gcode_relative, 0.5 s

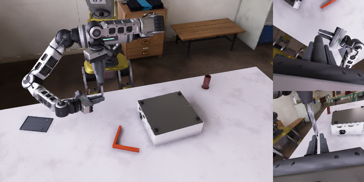R 364 -89 902, -34 93 -17, 94 34 0, 9. L 359 -79 1071, -1 0 -100, 42 -91 0, 30. Base. Camera 1271 -139 1710, -74 19 -65, 25 97 0

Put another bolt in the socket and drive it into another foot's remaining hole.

T1 G91 G1 X2.0 Y-4.7 Z-0.1 A0.0 B0.0 C0.0 S9.6
T2 G91 G1 X-0.1 Y0.0 Z1.0 A0.0 B0.0 C0.0 S0.0
